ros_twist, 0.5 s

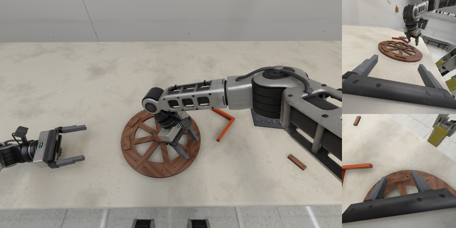R 345 -65 52, -32 -54 -78, -86 52 -1, 67. L 355 309 65, 27 -96 -11, -96 -27 0, 109. Base. Head 0 53. Camera 114 0 545, 60 0 -80, 0 -100 0

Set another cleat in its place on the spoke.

right_twist: {linear: {x: -0.007, y: -0.087, z: 0.029}, angular: {x: 0.11, y: -0.22, z: -0.41}}
right_gripper: {position: 0.067}
left_twist: {linear: {x: 0.000, y: 0.000, z: 0.000}, angular: {x: 0.00, y: 0.00, z: 0.00}}
left_gripper: {position: 0.109}
cmd_vel: {linear: {x: 0.000, y: 0.000}, angular: {z: 0.000}}
head: {pan: 0.00, tilt: 0.00}
